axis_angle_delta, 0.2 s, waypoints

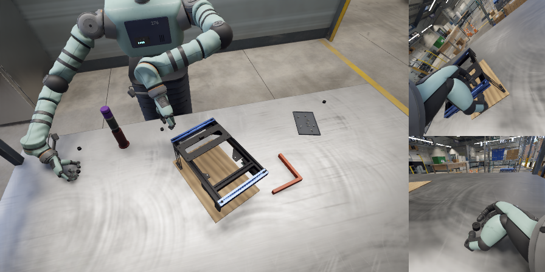R 578 -378 -1, 0 75 -67, 100 0 0, 16, tips 15 19 91, 14 59 91, 5 37 62. L 573 17 176, 7 -3 -100, -88 -46 -5, 12, tips 15 -22 91, 14 -57 92, 6 -37 62. Base. Camera 1114 65 744, -63 10 -77, 20 98 -4

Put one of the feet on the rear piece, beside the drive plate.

right position: 0.0 0.0 -0.2; rotation: -0.55 0.82 0.15 0.1; gripper: 1.2; thumb: -0.1 0.5 0.0; index: 0.0 -0.4 0.1; middle: 0.0 0.0 0.0
left position: 0.0 0.0 0.0; gripper: 1.2; thumb: 0.0 0.0 0.0; index: 0.0 0.0 0.0; middle: 0.0 0.0 -0.1
base: 0.0 0.0 0.0
